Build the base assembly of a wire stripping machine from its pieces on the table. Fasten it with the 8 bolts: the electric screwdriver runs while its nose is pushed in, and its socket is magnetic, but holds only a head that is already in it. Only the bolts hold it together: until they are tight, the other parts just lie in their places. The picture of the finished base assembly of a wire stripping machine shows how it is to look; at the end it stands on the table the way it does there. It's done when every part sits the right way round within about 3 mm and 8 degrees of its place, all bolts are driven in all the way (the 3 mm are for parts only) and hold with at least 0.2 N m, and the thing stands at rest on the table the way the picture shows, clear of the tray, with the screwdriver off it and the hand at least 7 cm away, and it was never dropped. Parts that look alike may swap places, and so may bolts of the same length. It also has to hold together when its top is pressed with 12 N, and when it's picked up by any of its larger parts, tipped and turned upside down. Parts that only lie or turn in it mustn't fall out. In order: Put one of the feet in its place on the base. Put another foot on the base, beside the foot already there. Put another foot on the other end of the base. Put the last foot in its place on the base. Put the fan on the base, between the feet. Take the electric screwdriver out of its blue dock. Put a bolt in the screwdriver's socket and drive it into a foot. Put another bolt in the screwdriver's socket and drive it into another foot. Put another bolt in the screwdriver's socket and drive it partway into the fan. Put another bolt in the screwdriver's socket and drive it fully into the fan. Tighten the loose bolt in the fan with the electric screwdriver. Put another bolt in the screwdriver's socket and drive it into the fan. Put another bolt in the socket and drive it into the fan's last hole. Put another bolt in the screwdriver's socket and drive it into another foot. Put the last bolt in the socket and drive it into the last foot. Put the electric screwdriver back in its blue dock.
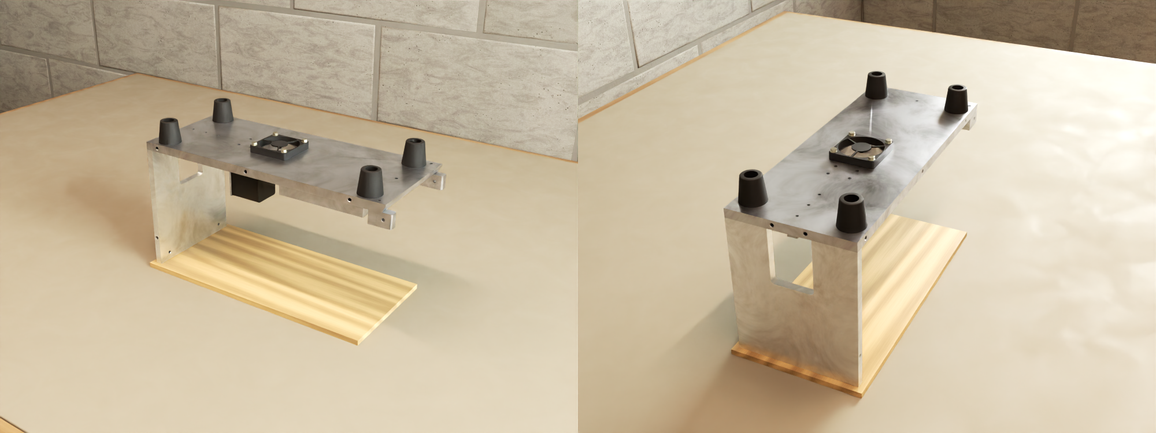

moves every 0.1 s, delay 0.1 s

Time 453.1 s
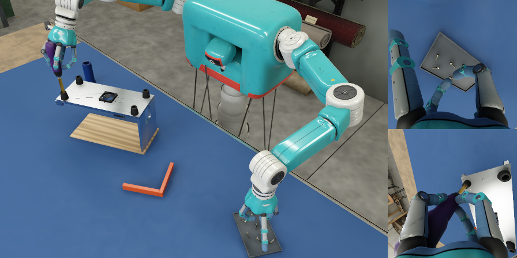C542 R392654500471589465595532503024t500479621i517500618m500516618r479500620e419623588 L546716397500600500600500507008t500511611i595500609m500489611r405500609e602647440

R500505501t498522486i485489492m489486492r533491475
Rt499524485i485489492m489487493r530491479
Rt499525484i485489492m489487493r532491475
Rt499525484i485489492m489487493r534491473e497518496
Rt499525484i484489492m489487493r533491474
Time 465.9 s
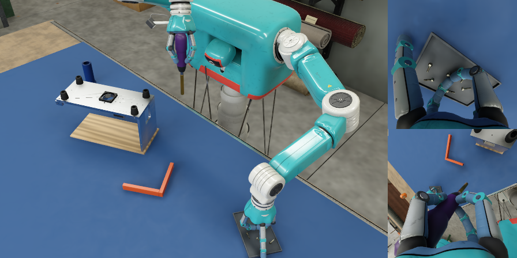C542 R492637482502589455569531565024t500478621i517500618m500516619r480500620e447613558 L547726396500600500600500507000t500505610i586500616m500494611r410500614e601652440

R501497502t499526482i479489487m494487493r532491477 L500481501i495500503
Rt499526483i479489487m494486493r532491477 L500479501i496500502r505500503
Rt499526483i479489487m494486493r532491477 L500483501r506500503
Rt499526483i479489487m494486493r532491477 L500488501i497500501
Rt499526483i479489487m494486493r532491477 Li497500501r505500503
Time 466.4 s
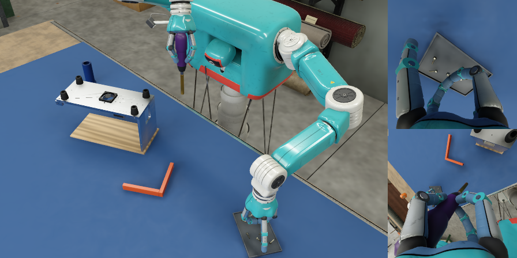C542 R492637482502589455569531565024t500478621i517500618m500516619r480500620e447613558 L547718396500600500600500507000t500505611i579500620m500494611r418500619e602648440

Rt499526483i479489487m494486493r532491477 Li497500501r505500503
Rt499526483i479489487m494486493r532491477 Li497500501
Rt499526483i479489487m494486493r532491478 L501498500r502500501
Rt499526483i479489487m494486493r532491478
Rt499526483i479489487m494486493r532491478
Rt499526483i479489487m494486493r532491477
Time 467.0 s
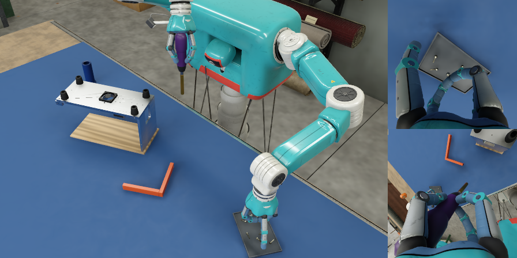C542 R492637482502589455569531565024t500478621i517500618m500516619r480500620e447613558 L547717396500600500600500507000t500505611i575500622m500494611r423500622e602648440

Rt499526483i479489487m494486493r532491477
Rt499526483i479489487m494486493r532491477 L500496502
Rt499526483i479489487m494486493r531491477 L499493504501500501500
Rt499526483i479489487m494486493r531491478 L497490507502499502500
Rt499526483i479489487m494486493r531491478 L495488511504498504500
Rt499526483i479489487m494486493r531490478 L493485515506497506500
Rt499526483i479489487m494486493r531490478 L492484518507496508500
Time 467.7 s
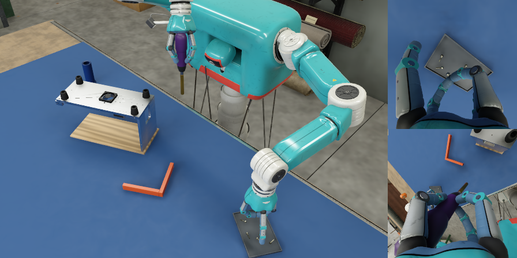C542 R492637482502589455569531565024t500478621i517500618m500516619r480500620e447613558 L545713400496600505600504509000t500505611i575500622m500494611r423500622e604646441

Rt499526483i479489487m494486493r531490478 L489485521509495510500
Rt499526483i479489487m494486493r531490478 L488487523510495511500
Rt499526483i479489487m494486493r531490478 L488488524511495511500
Rt499526483i479489487m495486493r531490478 L488489524511495511500
Rt499526483i479489487m495486493r531490478 L488489524511495511500
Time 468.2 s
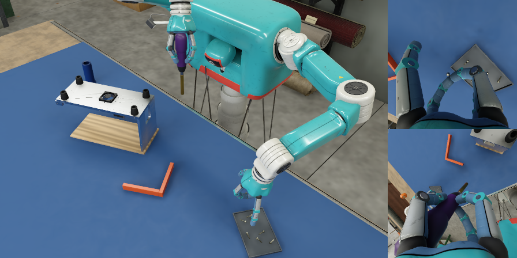C542 R492637482502589455569531565024t500478621i517500618m500516619r480500620e447613558 L538706412476595521596520521000t500505611i575500622m500494611r423500622e610645442

Rt499526483i479489487m495486493r531490478 L487490524512495510500
Rt499526483i479489487m495486493r531490478 L487492524512495510500
Rt499526483i479489487m495486493r531490478 L487493524512495510500
Rt499526483i478489487m495486493r531490478 L488493525512496510500
Rt499526483i478489487m495486493r531490478 L486492526512496510500
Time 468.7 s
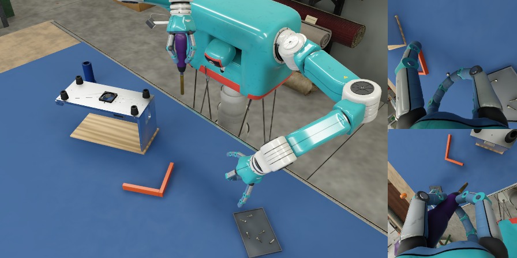C542 R492637482502589455569531565024t500478621i517500618m500516619r480500620e447613558 L530702426456581538588531535000t500505611i575500622m500494611r423500622e614646444

Rt499526483i478489487m495486493r531490478 L486493526513496509500
Rt499526483i478489486m495486493r531490478 L486494526513496509500
Rt499526483i478489486m495486493r531490478 L486495526513496510500
Rt499526483i478489486m495486493r531490478 L486494525513497510500
Rt499526483i478489486m495486493r531490478 L486494525513497509500
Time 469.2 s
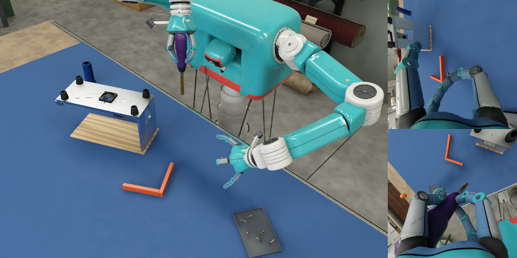C542 R492637482502589455569531565024t500478621i517500618m500516619r480500620e447613558 L522699441440561552579535550000t500505611i575500622m500495611r423500622e617650445

Rt499526483i478489486m495486493r531490478 L486496525513497509500
Rt499526483i478489486m495486493r531490478 L486496525514497509500
Rt499526483i478489486m495486493r531490478 L486496524514498508500
Rt499526483i478489486m495486492r531490478 L485496524513498508500
Ri478489486m495486492r531490478 L486497526513498509500
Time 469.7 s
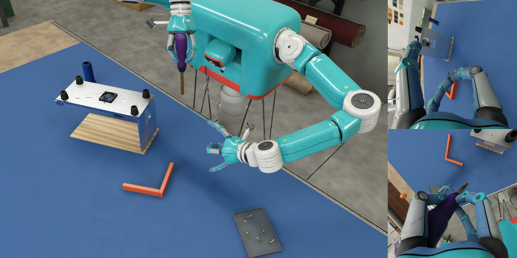C542 R492637482502589455569531565024t500478621i517500618m500516619r480500620e447613558 L513697454429536561571532563000t500505611i575500622m500495611r423500622e616659445

Ri478489486m495486492r531490478 L486497526514499509500
Ri478489486m495486493r531490479 L484497525514499508500
Ri478489486m495486493r531490479 L482497525512499507500
Ri478489486m495486493r531490479 L481497525510499507500
Ri478489486m495486492r531490478 L480498524508500505500t500495496
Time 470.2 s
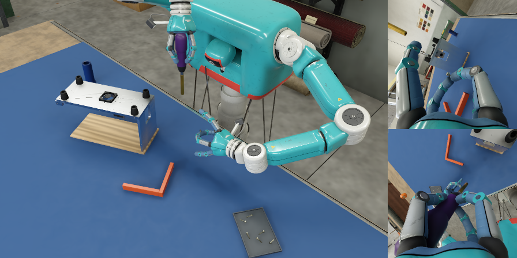C542 R492637482502589455569531565024t500478621i517500618m500516619r480500620e447613558 L504695468425509565565525572000t500505611i575500622m500495611r423500622e612673446

Ri478489486m495486492r531490478 L479499523506500504500
Ri478489485m495486492r531490478 L480499520
Ri478489486m495486493r531490479 L484499516501499501500
Ri478489486m495486493r531490479 L489498511
Ri478489486m495486493r531490479 L493498508500500500500
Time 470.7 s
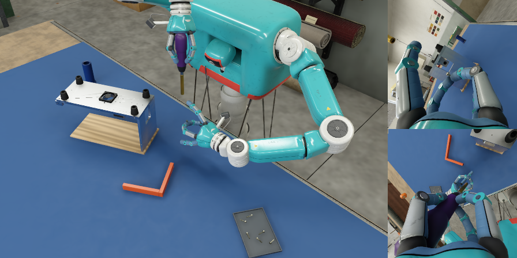C542 R492637482502589455569531565024t500478621i517500618m500516619r480500620e447613558 L493695479424500565563523574000t500505611i575500622m500495611r423500622e604680447

Ri478489485m495486492r531490478 L496497505
Ri478489485m496486492r531490478
Ri478489486m496486493r531490479 L501498501
Ri478489486m496486493r531490479 Lm500509492
Ri478489486m496486493r530490479
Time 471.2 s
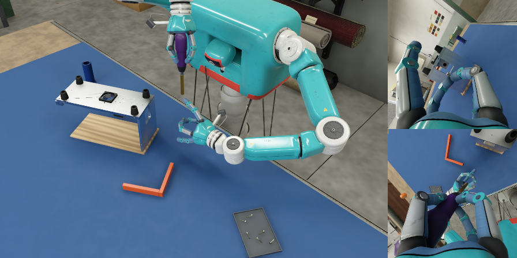C542 R492637482502589455569531565024t500478621i517500618m500516619r480500620e447613558 L492695480424500565563523574000t500505611i575500622m500495611r423500622e603680447

Ri478489485m496486492r530490478
Ri478489485m496486492r530490478
Ri478489486m496486493r530490479
Ri478489486m496486493r530490479
Ri478489486m496486493r530490479
Ri478489485m496486492r530490478
Ri478489485m496486492r530490478
Ri478489485m496486492r530490479
Ri478489485m496486492r530490479
Ri478489485m496486492r530490479
Ri477489485m496486492r530490479
Ri477489485m496486492r530490479
Ri477489485m496486492r530490479
Ri477489485m496486492r530490479
Ri477489485m496486492r530490479
Ri477489485m496486492r530490479
Ri477489485m496486492r530490479
Ri477489485m496486492r530490479
Ri477489485m496486492r530490479
Ri477489485m496486492r530490479
Ri477489485m496486492r530490479
Ri477489485m496486492r530490479
Ri477489485m496486492r530490479
Ri477489485m496486492r530490479
Ri477489485m496486492r530490479 Lt500495497
Ri477489485m496485492r530490479
Ri477489485m497485492r530490479
Ri477489485m497485492r530490479
Ri477489485m497485492r530490479 Lm500510492
Ri477489485m497485492r530490479
R501499501500499500500i477489485m497485492r530490479
R501502501500497500500i477489485m497485492r530490479
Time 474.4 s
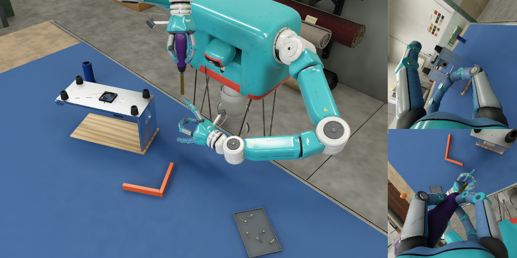C542 R492637482502589455569531565024t500478621i517500618m500516619r480500620e447613558 L492695480424500565563523574000t500505611i575500622m500495611r423500622e603680447

R501507500500494500500i477489485m497485492r530490480
R500512500500490500500i477489485m497485492r530490480
R500518501500487500500i477489485m497485492r530490480
R500522501500484500500i477489485m497485492r530490480
R500524501500482500500i477489485m497485492r530490480
